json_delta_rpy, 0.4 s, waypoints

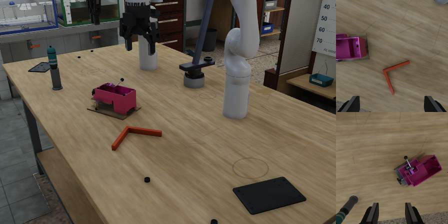R 420 -115 341, 1 5 -100, 12 99 5, 39. L 415 231 297, 0 0 -100, -35 93 0, 85. Camera 906 1118 586, -50 -74 -46, -83 56 0

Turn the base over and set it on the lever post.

{"right": {"position": {"x": -16.0, "y": 85.8, "z": -33.7}, "rotation": {"roll": 6.8, "pitch": 0.1, "yaw": -11.9}}, "left": {"position": {"x": -14.0, "y": 86.5, "z": -38.8}, "rotation": {"roll": -0.4, "pitch": -0.1, "yaw": 36.4}}}
